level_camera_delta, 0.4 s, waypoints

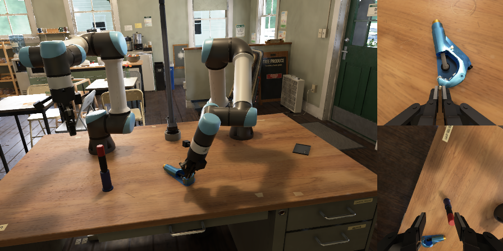R -441 329 866, 0 100 -1, -53 0 85, 54. L -24 591 946, -32 92 25, 83 14 54, 5. Camera 659, -2 37 93, 100 4 0

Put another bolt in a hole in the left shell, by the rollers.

R500500500 L500503500500500499495
